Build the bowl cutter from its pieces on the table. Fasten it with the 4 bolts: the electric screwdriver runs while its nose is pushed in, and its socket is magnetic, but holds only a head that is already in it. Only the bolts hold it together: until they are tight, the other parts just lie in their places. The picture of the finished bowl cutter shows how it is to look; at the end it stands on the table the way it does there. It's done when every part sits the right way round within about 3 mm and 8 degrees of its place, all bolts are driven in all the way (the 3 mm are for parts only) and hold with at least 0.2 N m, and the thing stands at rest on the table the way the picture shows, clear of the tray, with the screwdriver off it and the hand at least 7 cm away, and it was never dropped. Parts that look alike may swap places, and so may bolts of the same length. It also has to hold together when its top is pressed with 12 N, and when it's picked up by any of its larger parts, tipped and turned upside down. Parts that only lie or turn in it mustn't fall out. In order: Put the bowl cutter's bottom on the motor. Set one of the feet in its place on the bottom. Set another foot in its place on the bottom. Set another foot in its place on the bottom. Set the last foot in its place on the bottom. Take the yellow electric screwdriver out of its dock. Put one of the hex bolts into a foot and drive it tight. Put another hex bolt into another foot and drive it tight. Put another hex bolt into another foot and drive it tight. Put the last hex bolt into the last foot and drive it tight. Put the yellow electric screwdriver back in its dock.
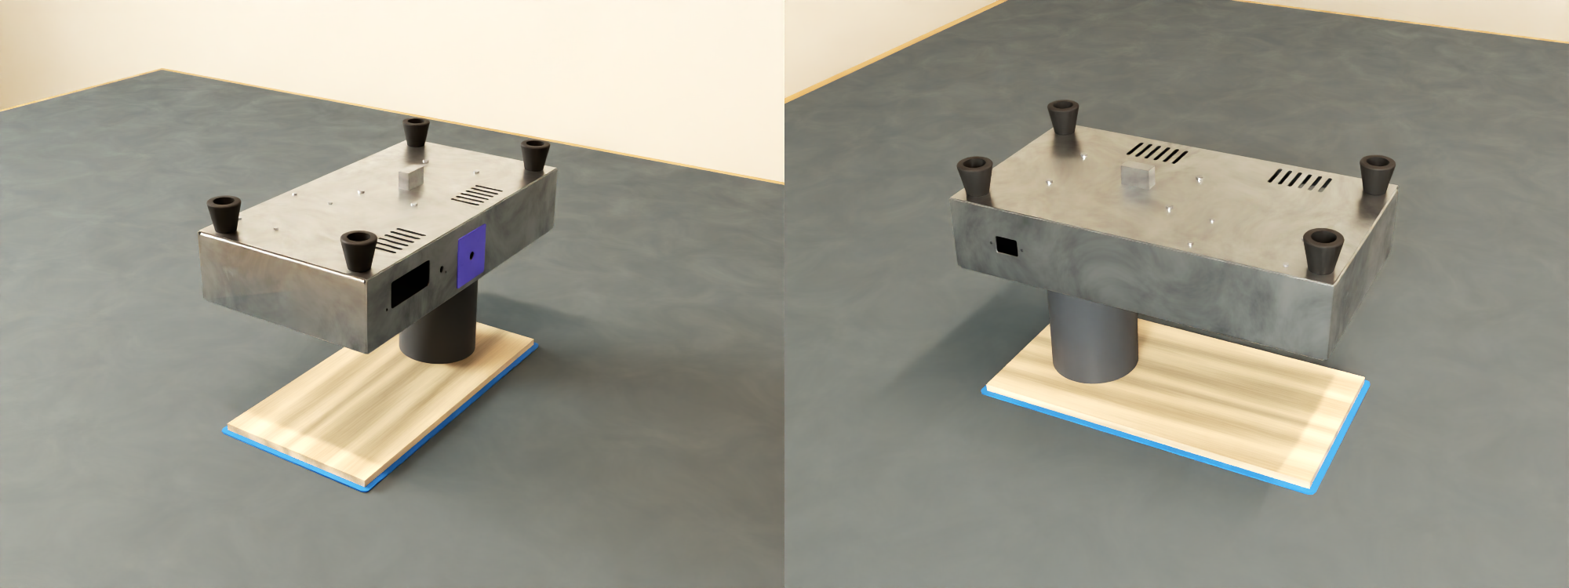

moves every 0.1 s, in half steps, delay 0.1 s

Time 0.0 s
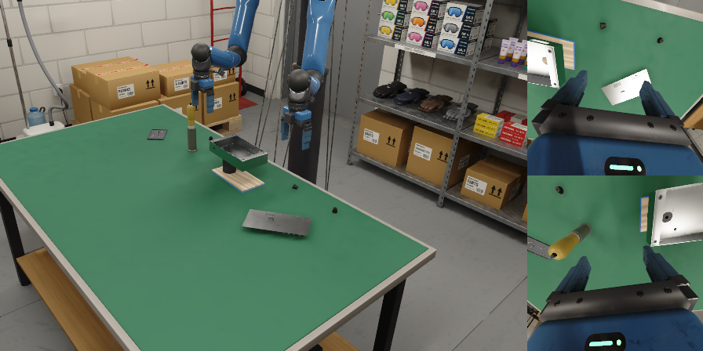C529 R444684722500600500567500425094e474647793 L535684642500600500567500425094e553649716

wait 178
B500501500
B500504500
B500508500
B501513500
B501517500
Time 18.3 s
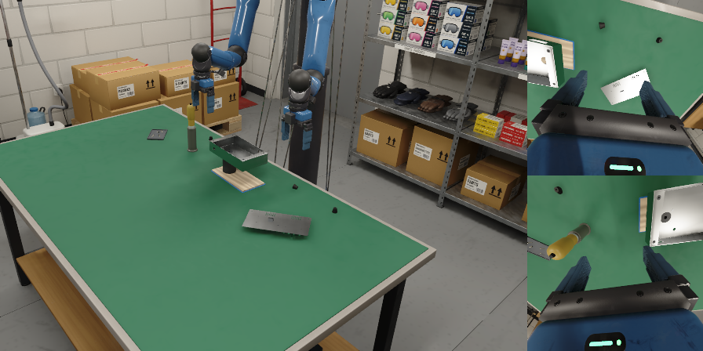C529 R445684721500600500567500425094e476647792 L536684641501600500567499425094e555649715

L503502497 B501521500
B501526500
B501530500
B501533500
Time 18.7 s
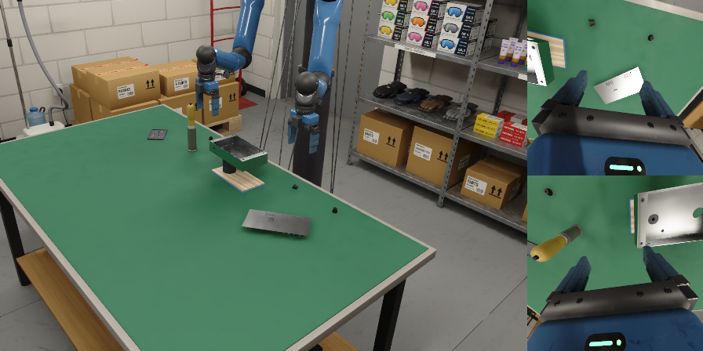C529 R450684715500600500567500425094e481647784 L541684635500600500567499425094e561649708

B502537500
B502541500
B502544500
B502546500
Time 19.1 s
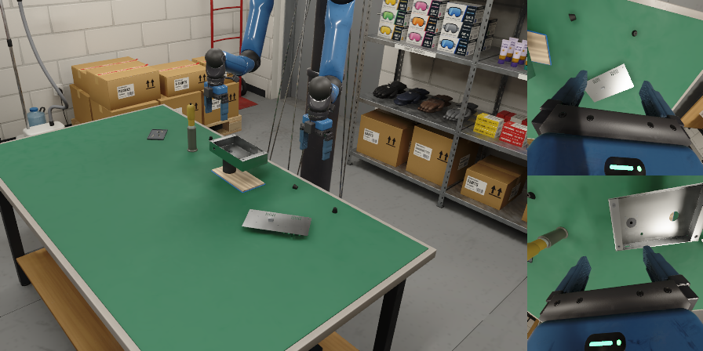C529 R461684701500600500567500425094e492647771 L553684621500600500567499425094e571649695

B502549500
B502552500
B502554499
B503555499
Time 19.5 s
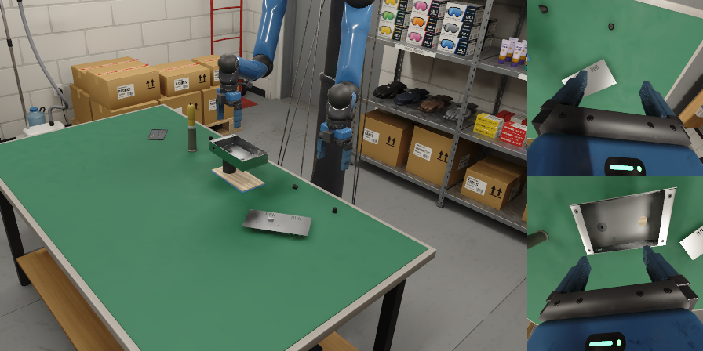C529 R475684684500600500567500425094e506647754 L566684604500600500567500425094e585649678

B503557500
B502558500
B502559500
B503559500
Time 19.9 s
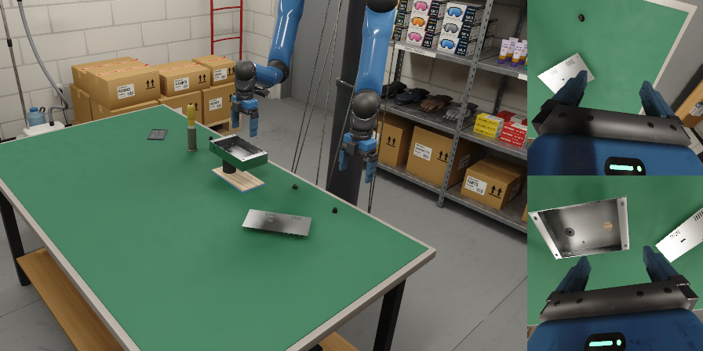C529 R491684664500600500566500425094e522647735 L582684584500600500566500425094e601649658

B503559500
B502559500
B502559500
B503557500
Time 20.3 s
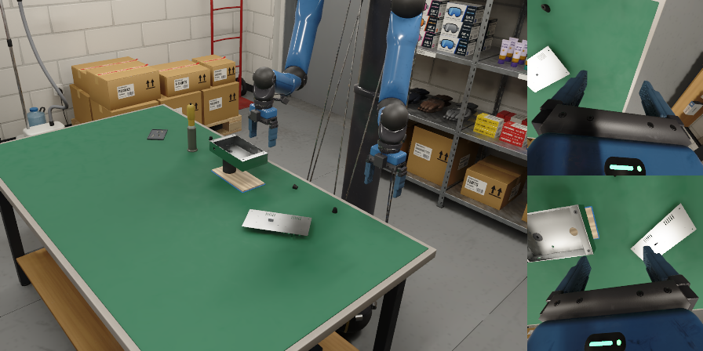C529 R508684643500600500566500425094e539647714 L599684563500600500566500425094e618649637

B503556500
B502555500
B502552499
B502550499
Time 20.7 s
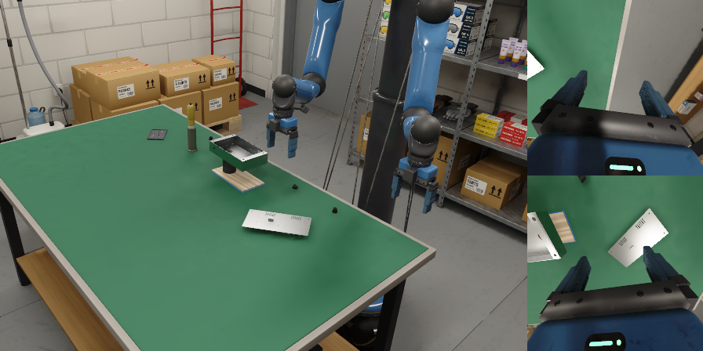C529 R522684626500600500566500425094e555647694 L613684546500600500566500425094e634649618

B502548500
B502545500
B502542500
B502539500
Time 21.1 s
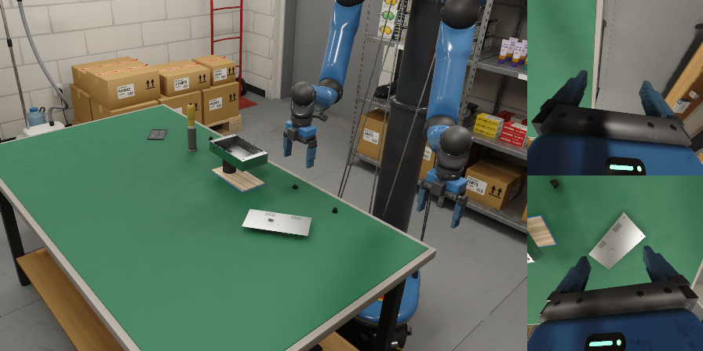C529 R538684607500600500566500425094e568647678 L629684527500600500566500425094e647649601

B501535500
B501531500
B501527500
B501523500
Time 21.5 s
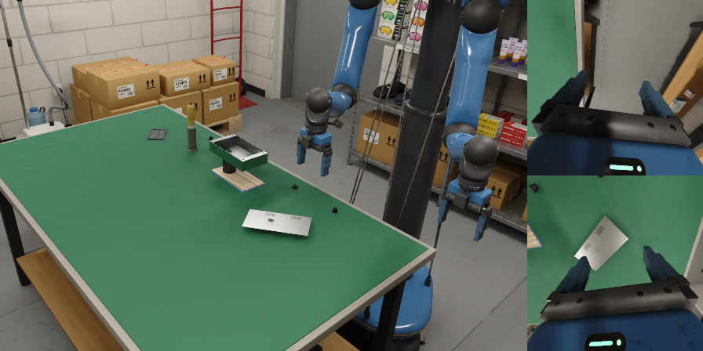C529 R548684594500600500566500425094e578647665 L639684514500600500566500425094e657649588

B501519500
B501515500
B501510500
B500505500
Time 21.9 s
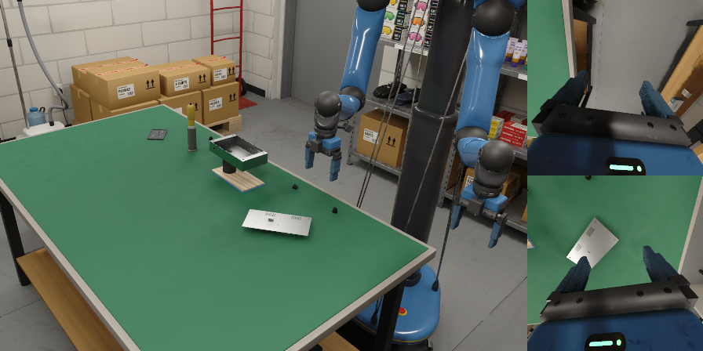C529 R553684587500600500566500425094e584647658 L645684507500600500566500425094e663649582

hold
hold
hold
hold
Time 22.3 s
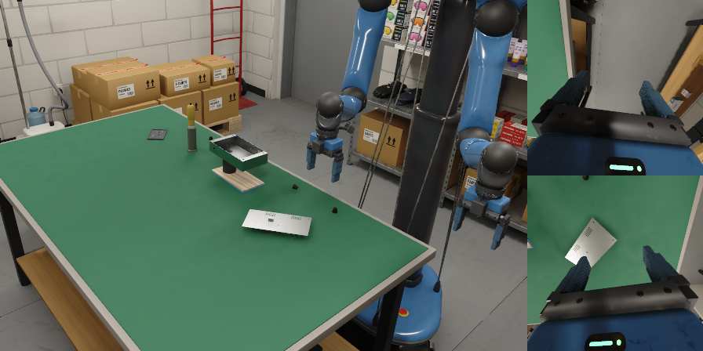C529 R554684587500600500566500425094e585647657 L645684507500600500566500425094e664649581

hold
hold
hold
hold
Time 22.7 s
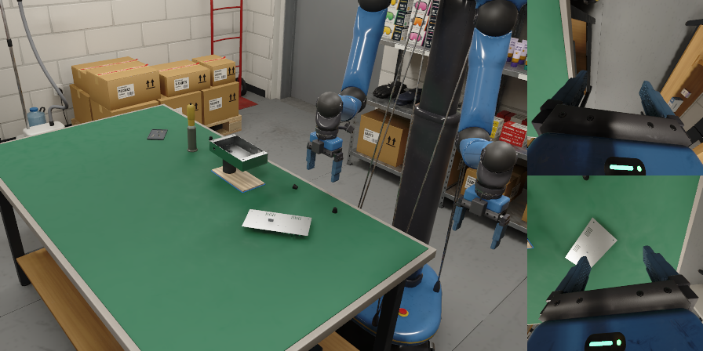C529 R554684587500600500566500425094e585647657 L645684507500600500566500425094e664649581

hold
hold
hold
hold
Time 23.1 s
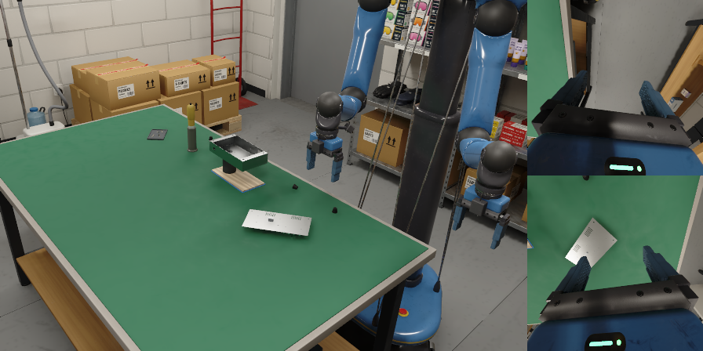C529 R554684587500600500566500425094e585647657 L645684507500600500566500425094e664649581

hold
hold
hold
hold
hold
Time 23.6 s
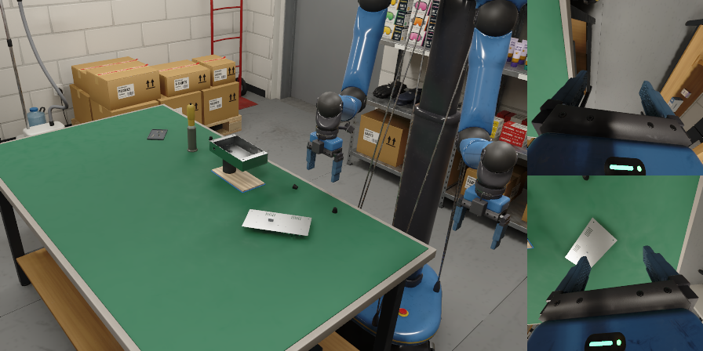C529 R554684587500600500566500425094e585647657 L645684507500600500566500425094e664649581

hold
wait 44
R493506503500494500500
R478522509500482500500
R462536517500466500500
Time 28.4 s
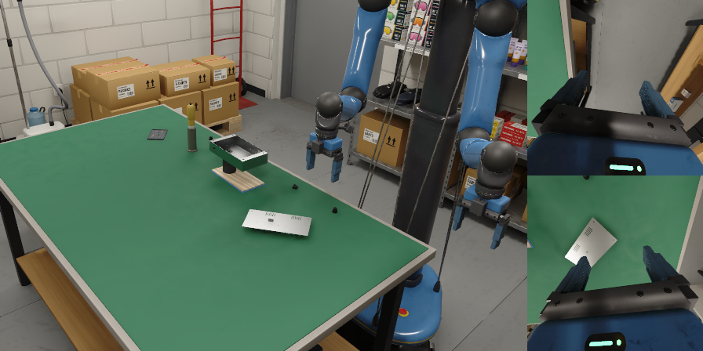C529 R553685587500600500568500426094e585647658 L645684507500600500566500425094e664649581

R451540522498448501500
R448542521494436502460
R449542518493434505460
R453538517492432507460
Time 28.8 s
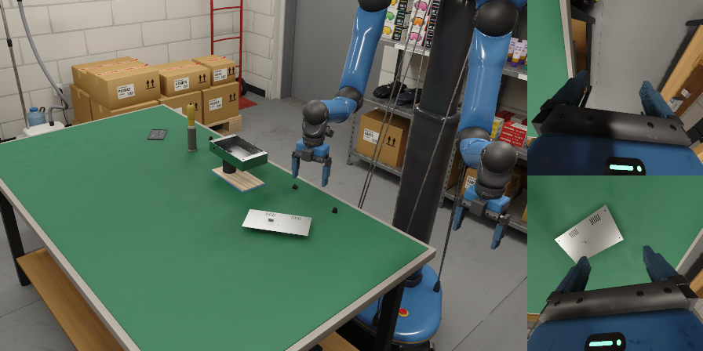C529 R543694591500600498590499456094e582647661 L645684507500600500566500425094e664649581

R457536517493432509500
R460536518494434511460
R461532516496434512465
R463532515496432512500
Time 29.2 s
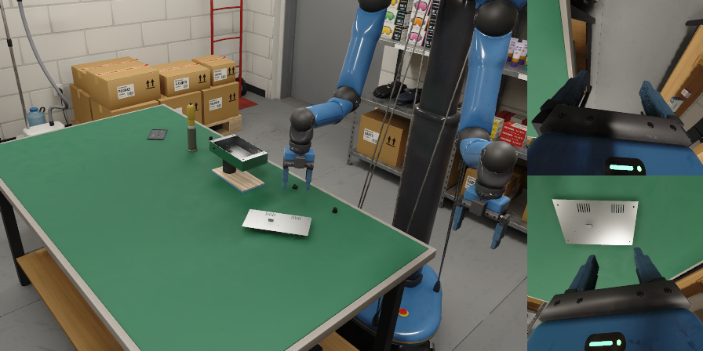C529 R533702594496600492600504507057e581649665 L645684507500600500566500425094e664649581

R460534514497432514500
R458536514500434515500
R458536514501434514500
R459538516503432512500
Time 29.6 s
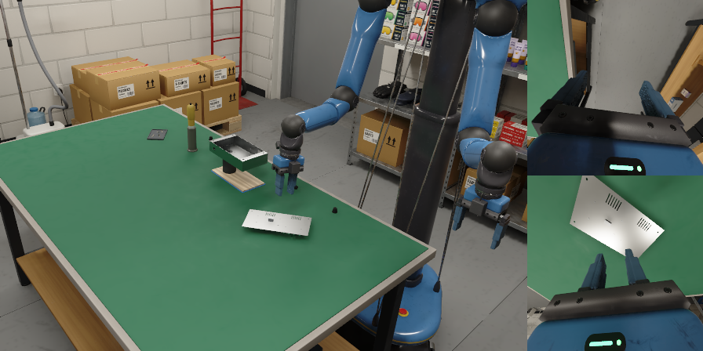C529 R524710597492599487582514555036e579649667 L645684507500600500566500425094e664649581

R462546517506432510500
R469552514509438507500
R480554508511446500500
R490548506511458496500
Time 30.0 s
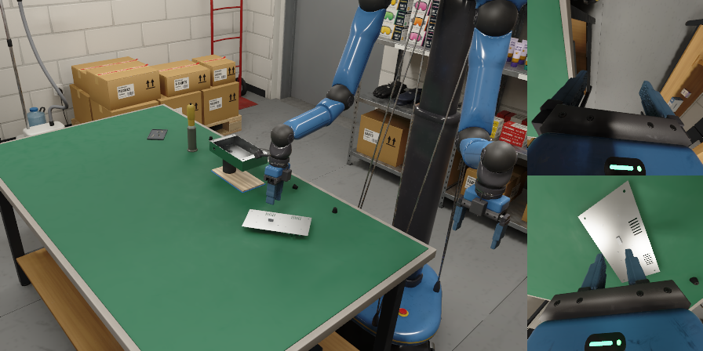C529 R517719600491599487549516586036e574647665 L645684507500600500566500425094e664649581

R498536505510472494500
R501522504509484494500
R503508501
R503500501500498500500
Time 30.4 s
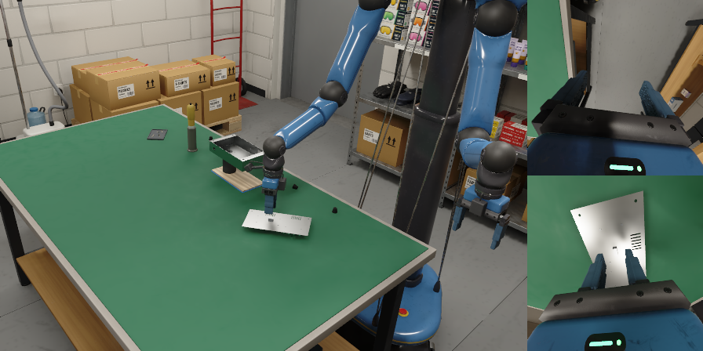C529 R515730602498600494522506597036e568642659 L645684507500600500566500425094e664649581

hold
hold
R500500500
hold
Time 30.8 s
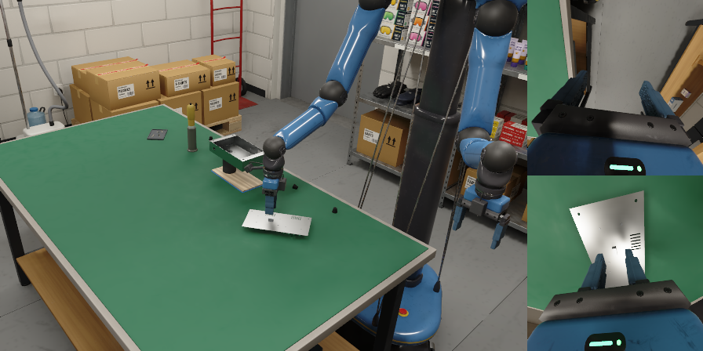C529 R515730602498600494521506598036e568642659 L645684507500600500566500425094e664649581

hold
hold
hold
hold
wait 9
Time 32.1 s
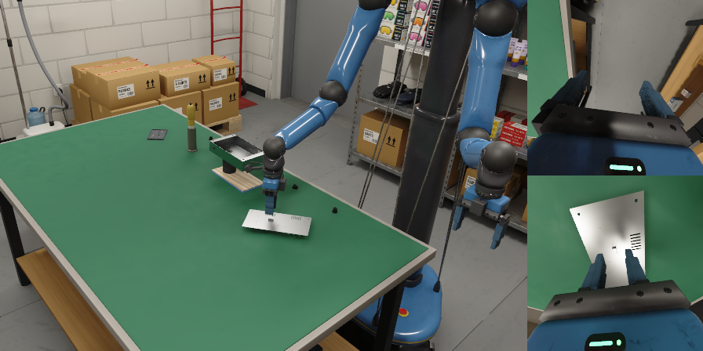C529 R515730602498600494521506598036e568642659 L645684507500600500566500425094e664649581

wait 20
R500500500
R502506499
R503514497
R502522495500498500500
R502526495
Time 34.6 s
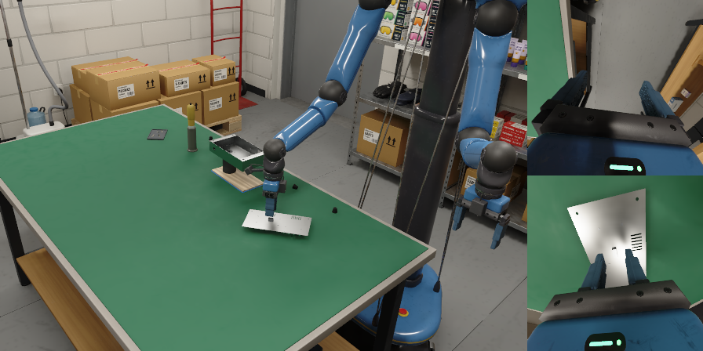C529 R515732601499600494521506598036e567642658 L645684507500600500566500425094e664649581

R504526499
R502522499
R500516500
R503512501
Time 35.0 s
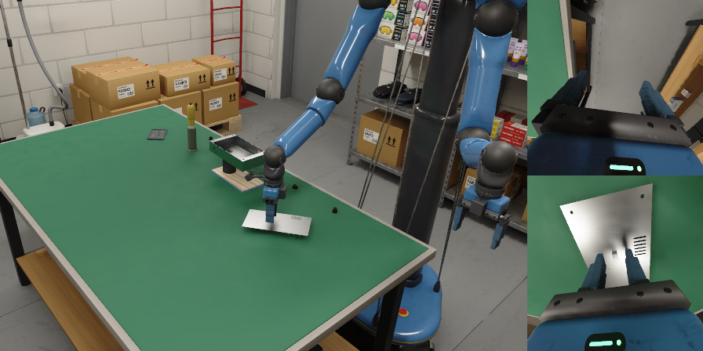C529 R516738601499600494520506598036e564639655 L645684507500600500566500425094e664649581

hold
hold
hold
R500500500500500500464
hold
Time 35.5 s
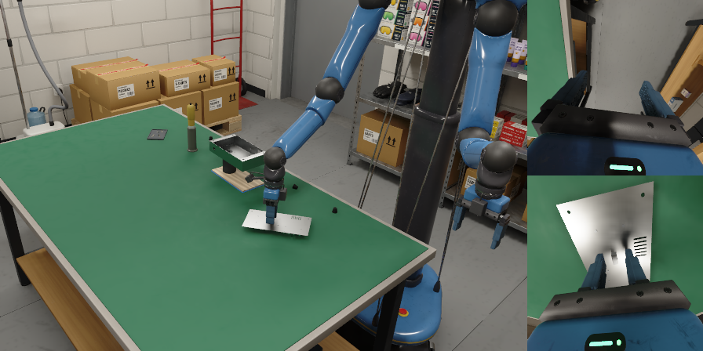C529 R516739601499600494520506598036e563638654 L645684507500600500566500425094e664649581

hold
hold
hold
hold
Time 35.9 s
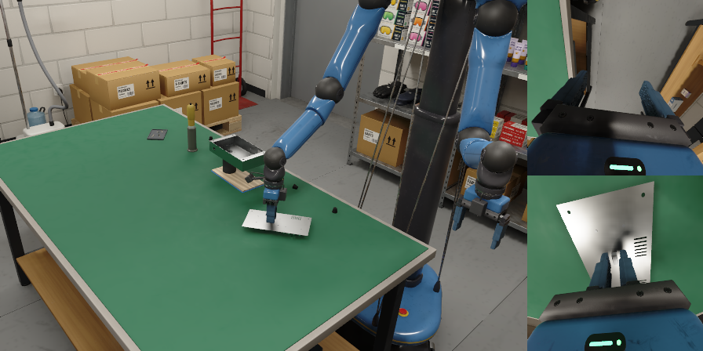C529 R516739601499600494520506598012e563638654 L645684507500600500566500425094e664649581

hold
R500490500
R500478500
R497460499
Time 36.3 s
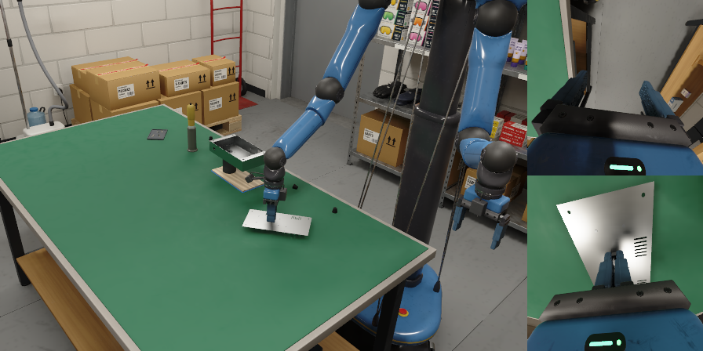C529 R516739601499600494520506598008e564638654 L645684507500600500566500425094e664649581

R499442498
R503444501
R502456499
R500470500
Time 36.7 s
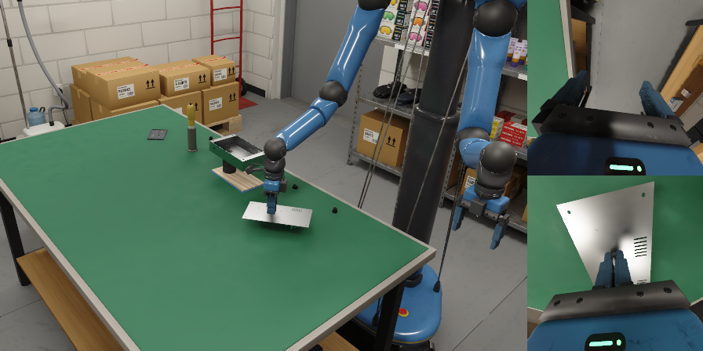C529 R516731601499600494520506598008e568643659 L645684507501600500566500425094e664649581

R497476497
R497482499
hold
hold
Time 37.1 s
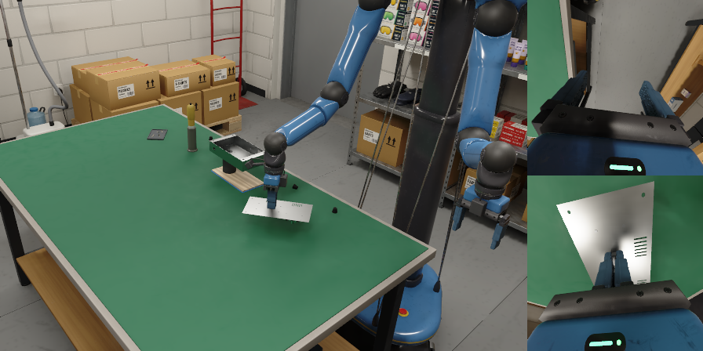C529 R516725601499600494520506598008e569643660 L645684506501600500566500425094e664649581

R502494499
hold
hold
hold
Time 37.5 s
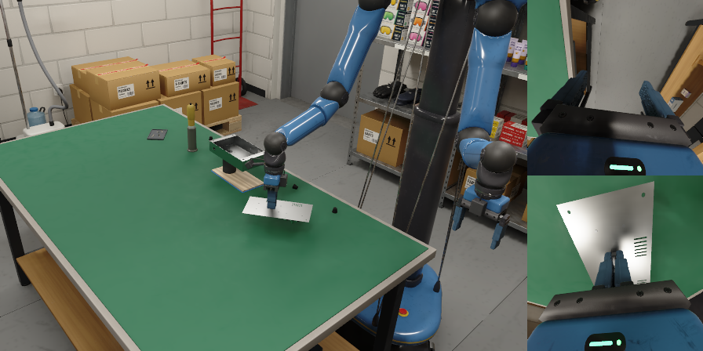C529 R516725601499600494520506598008e569643660 L645684507500600500566500425094e664649581

hold
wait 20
R499486507
R493474520500502500500
R486460534500506500500
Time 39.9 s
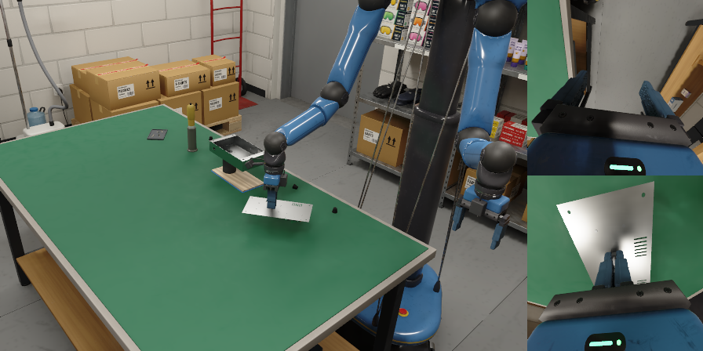C529 R516725601499600494520506598008e569644661 L645684507500600500566500425094e664649581

R478446548500512500500
R475440555503514501500
R476442559502514499500
R476442559502516499500
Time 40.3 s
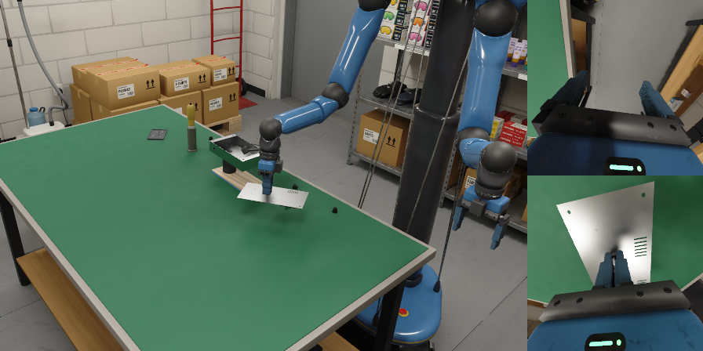C529 R511715611498600495527505596008e571646667 L645684507500600500566500425094e664649581

R476442559502518499500
R474444560502520499500
R474448564502520499500
R472450565502520499500
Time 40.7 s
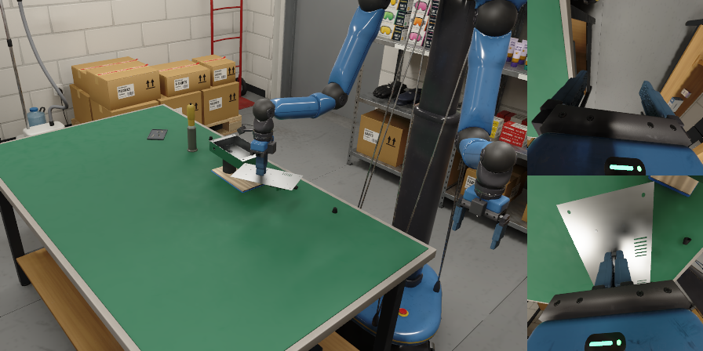C529 R505703624499600496540504592008e571648672 L645684507500600500566500425094e664649581

R470456566502522499500
R468462566503522501500
R466468572503522501500
R467476574502522499500
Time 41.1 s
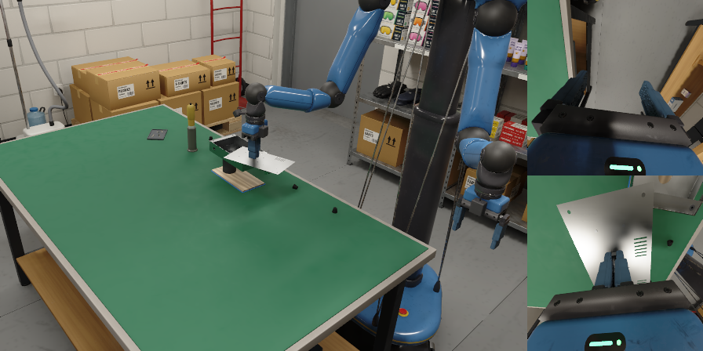C529 R498695638499600498554502584008e569648677 L645684507500600500566500425094e664649581

R466486572502520499500
R466498572502518499500
R468506575502518499500
R470508575502518499500
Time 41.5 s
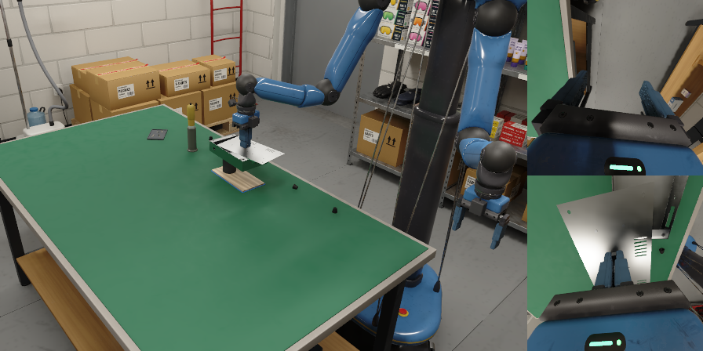C529 R490693654500600499567501574008e565647681 L645684507500600500566500425094e664649581

R468506575501516502500
R470506570501514502500
R478504558502510499500
R484502545502506499500
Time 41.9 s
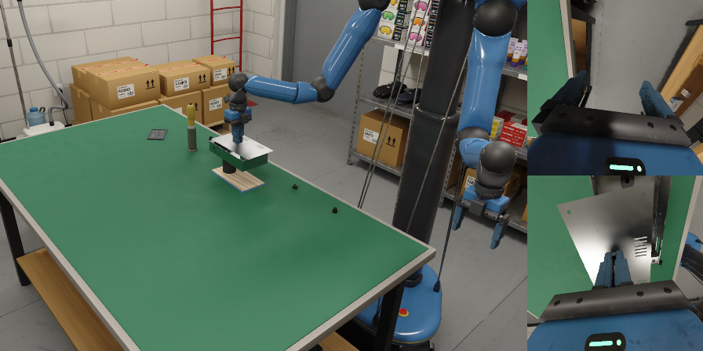C529 R482697671500600500576500565008e561646686 L645684507500600500566500425094e664649581

R486498536501506502500
R492496523
hold
hold
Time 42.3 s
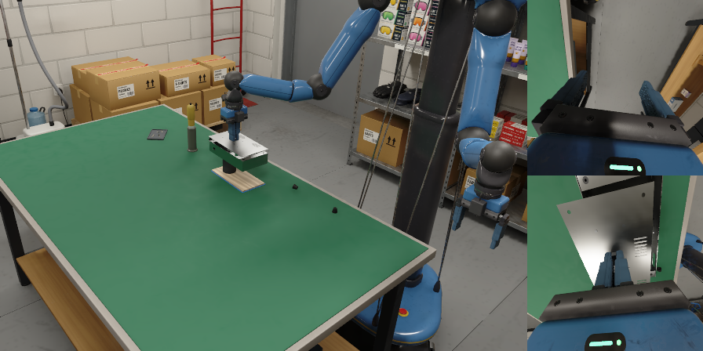C529 R479699679500600500579500562008e558645688 L645684507501600500566500425094e664649581

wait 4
R503492501
hold
hold
hold
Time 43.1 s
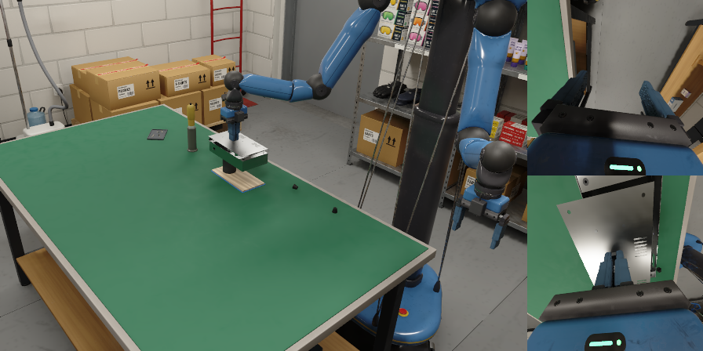C529 R479699679500600500579500562008e558645688 L645684507501600500566500425094e664649581

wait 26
R501494508
R501496519
R502498532
R504502542500498500500
R502508538
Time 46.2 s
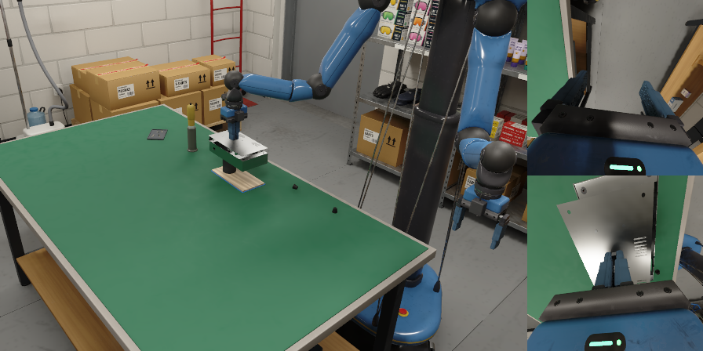C529 R478699683500600500578500562008e559645690 L645684507501600500566500425094e664649581

R502516527
R500516515
R502510506
R502502499
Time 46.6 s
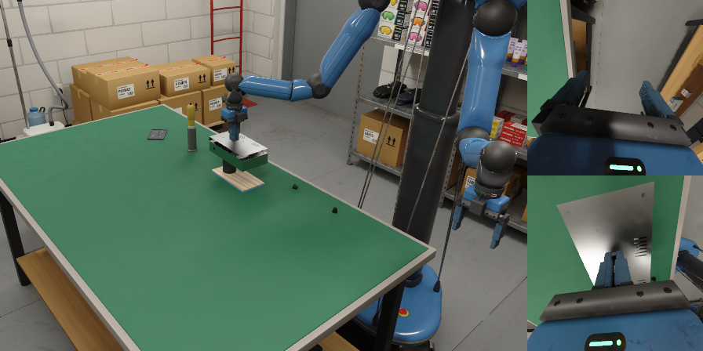C529 R479704690500600500578500563008e559645692 L645684507500600500566500425094e664649581

hold
R502492499
hold
hold
hold
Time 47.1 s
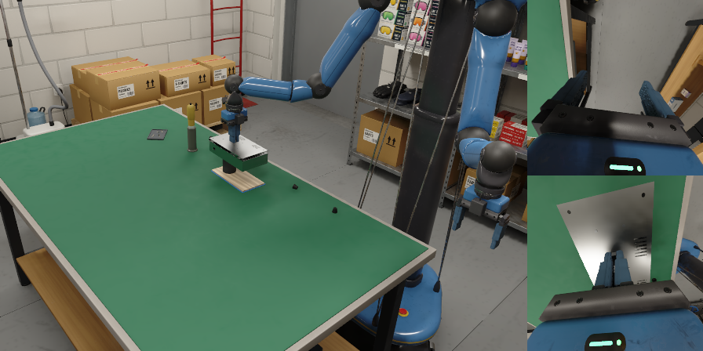C529 R478705690500600500578500563008e559645692 L645684507501600500566500425094e664649581

hold
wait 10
R503494501
R502496499
R502498499
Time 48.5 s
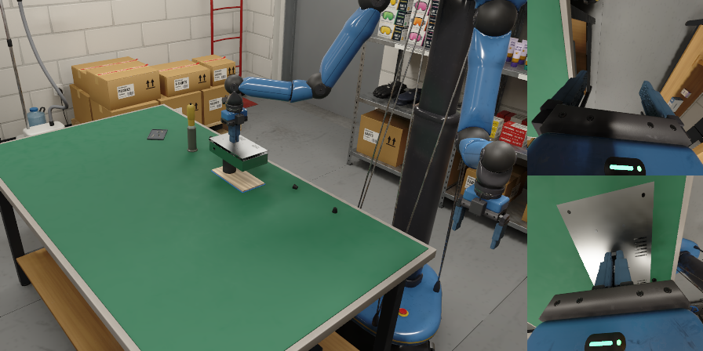C529 R478705690500600500578500563008e559645692 L645684507501600500566500425094e664649581

R500496500
R501496502
R503496501
R504496499
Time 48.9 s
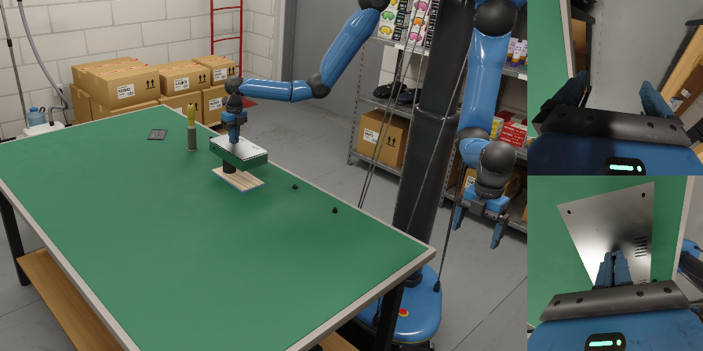C529 R478707690500600500578500563008e559645692 L645684507501600500566500425094e664649581

R502496499
R502498499
hold
R502496499
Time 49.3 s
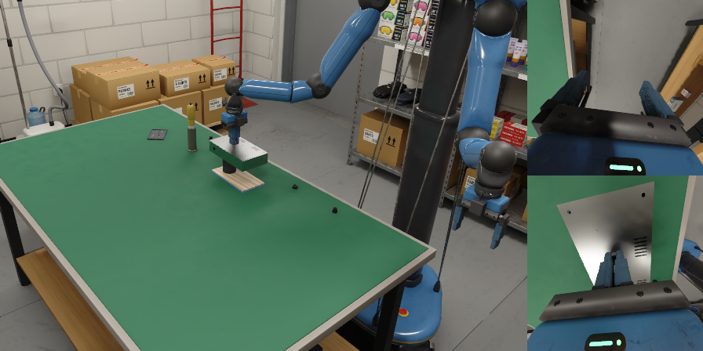C529 R478708690500600500578500563008e559645692 L645684507501600500566500425094e664649581

R503498501
R503498501
R503500501
hold
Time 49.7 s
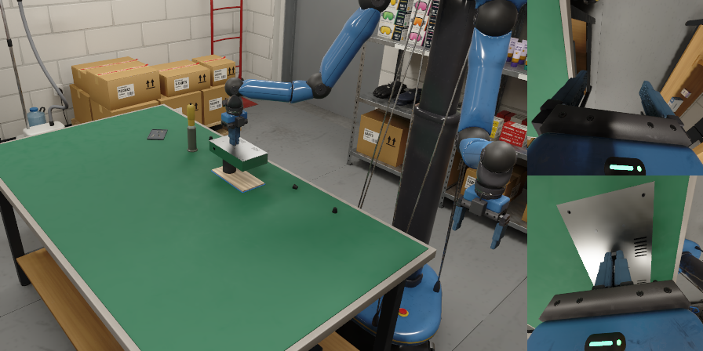C529 R479708690500600500578500563008e559645692 L645684507500600500566500425094e664649581

R502502499
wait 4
R503500501
hold
hold
hold
